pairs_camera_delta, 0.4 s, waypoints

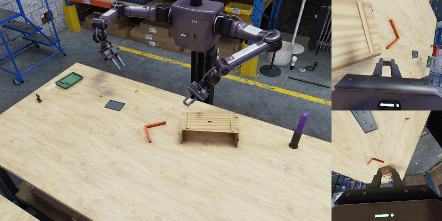R -274 -268 1738, 56 80 20, 57 -55 60, 29. L 120 -45 1619, -61 63 48, -75 -66 -10, 21. Base. Camera 1189, -4 -76 -65

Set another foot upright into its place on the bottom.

R: position x=+0 y=+0 z=+0 | L: position x=+99 y=+46 z=-57 rotation rx=-18.0 ry=+10.5 rz=+18.5 grip=-20 | base forward=+0 left=+0 turn_left=+0.0
